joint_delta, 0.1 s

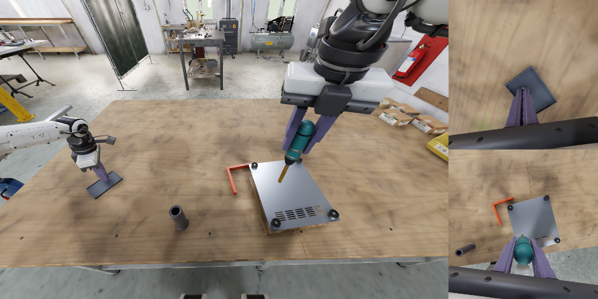R joints 117 42 -89 114 -71 99 -92, 399 -165 321, 13 -4 -99, -26 -96 0, 33. L joints 91 50 -123 57 -78 68 -56, 517 511 17, -6 13 -99, -88 -48 -1, 2. Torso joints 345. Base. Head 0 45. Camera 151 0 556, 71 0 -71, 0 -100 0

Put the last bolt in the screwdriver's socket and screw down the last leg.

R501500501500501501500467 L516509499517494510506504 B500500500
